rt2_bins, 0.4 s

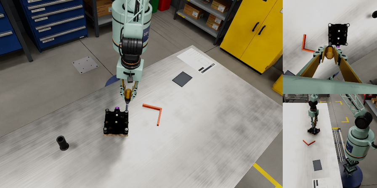R 352 -581 207, -1 -1 -100, -91 -41 1, 32. Base. Camera 683 -1148 1011, -26 59 -76, 86 51 9

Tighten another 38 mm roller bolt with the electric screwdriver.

0 128 128 128 128 128 128 255 128 128 128
